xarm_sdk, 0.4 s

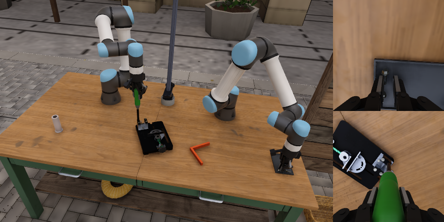R 348 -127 269, 0 0 -100, -42 -91 0, 33. L 508 719 34, 0 -1 -100, -99 -10 0, 14. Camera 1505 226 1048, -79 -12 -60, -18 98 3
right.set_servo_cartesian([347.8, -126.7, 268.7, -180.0, 0.0, -25.2])
right.set_gripper_position(331)
left.set_servo_cartesian([508.3, 719.5, 33.8, 179.8, -0.3, -84.1])
left.set_gripper_position(139)

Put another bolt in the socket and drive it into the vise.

right.set_servo_cartesian([347.0, -127.2, 264.7, -179.9, -0.1, -25.2])
right.set_gripper_position(235)
left.set_servo_cartesian([506.0, 719.3, 33.4, 179.8, -0.3, -86.5])
